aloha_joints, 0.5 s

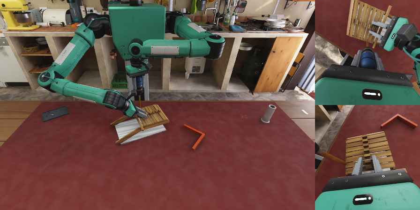R joints 43 43 -67 107 -88 54 -55, 475 -54 98, -11 74 -67, 99 15 0, 30. L joints 84 11 -91 114 -96 91 120, 402 -60 238, 1 0 -100, 29 -96 0, 36. Torso joints 684. Base. Camera 1194 -165 700, -77 21 -60, 25 97 1
[1.473, 0.188, -1.582, 1.993, -1.676, 1.587, 2.102, 0.33, 0.745, 0.750, -1.176, 1.861, -1.535, 0.940, -0.953, 0.27, 0.684, 0.000, 0.000, 0.000]

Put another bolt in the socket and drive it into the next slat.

[1.461, 0.188, -1.593, 1.990, -1.689, 1.579, 2.101, 0.00, 0.743, 0.748, -1.180, 1.856, -1.540, 0.941, -0.952, 0.27, 0.683, 0.000, 0.000, 0.000]
